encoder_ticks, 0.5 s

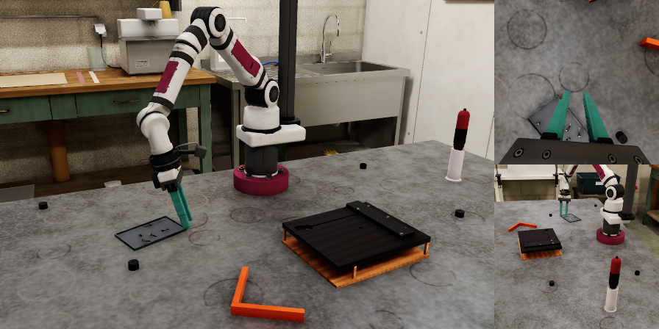R joints 59 43 100 1 56 27, 242 -303 53, 10 23 -97, 92 -38 0, 26. Camera 1182 -538 537, -87 36 -34, 38 92 0
2716,2533,3181,2064,2682,2356,26

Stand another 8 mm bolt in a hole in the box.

2780,2475,3308,2062,2484,2802,27
